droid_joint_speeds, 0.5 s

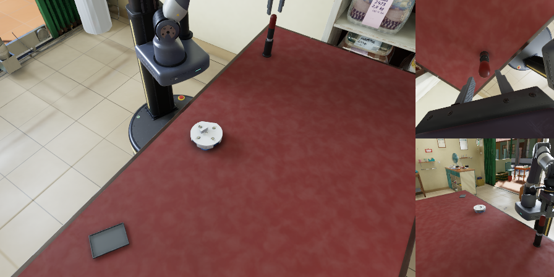R joints -68 33 66 0 81 77, 250 463 239, 0 0 -100, -17 -99 0, 48. Torso joints 430. Base. Camera 1190 -524 966, -52 34 -78, 55 84 0

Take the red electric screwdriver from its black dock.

[0.01, 0.11, 0.25, -0.02, -0.38, 0.00, 0.56, 0.000, 0.000, 0.000, 0.000]
